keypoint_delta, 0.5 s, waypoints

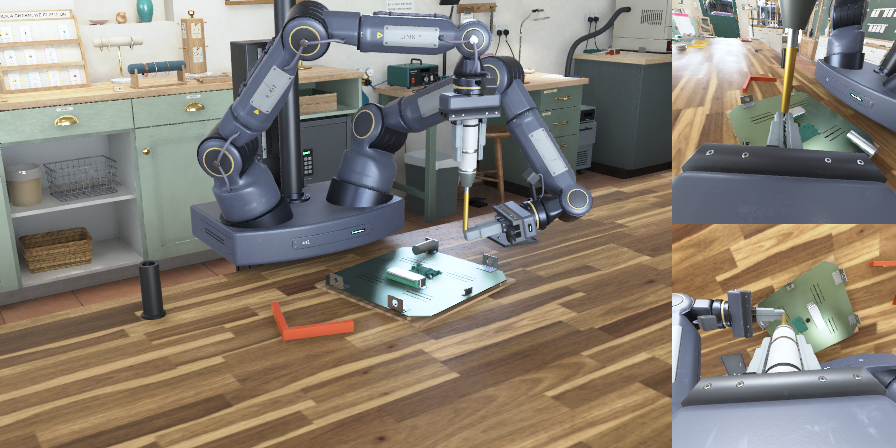R 255 327 1443, 0 100 0, -95 0 -31, 35. L 266 495 1445, -96 23 -16, -16 0 99, 2. Base. Camera 614, -1 31 95, 100 2 0

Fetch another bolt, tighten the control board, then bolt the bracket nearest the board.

R500499500467500489533500511 L500500500497500510501500489 B500500500
